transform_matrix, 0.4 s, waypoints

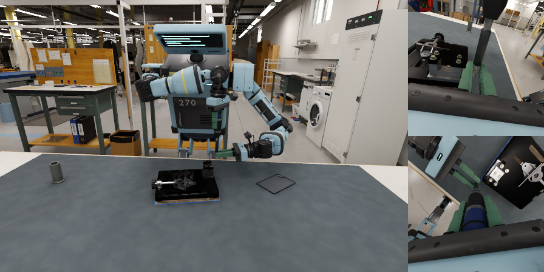R 415 120 997, 0 0 -100, 86 -51 0, 31. L 414 129 861, 10 -99 -11, -100 -9 -1, 13. Base. Camera 1337 122 1271, -94 -6 -33, -7 100 1
right matrix: 0.506 0.863 -0.001 0.415 0.863 -0.506 0.000 0.120 0.000 -0.001 -1.000 0.997; gripper: 0.031
left matrix: 0.003 -0.995 0.095 0.414 -0.107 -0.095 -0.990 0.129 0.994 -0.007 -0.107 0.861; gripper: 0.013
base: 0.000 0.000 0.000

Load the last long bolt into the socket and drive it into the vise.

right matrix: 0.505 0.863 -0.001 0.420 0.863 -0.505 0.000 0.115 -0.001 0.000 -1.000 1.018; gripper: 0.000
left matrix: 0.145 -0.985 0.097 0.413 -0.192 -0.124 -0.973 0.162 0.971 0.122 -0.207 0.877
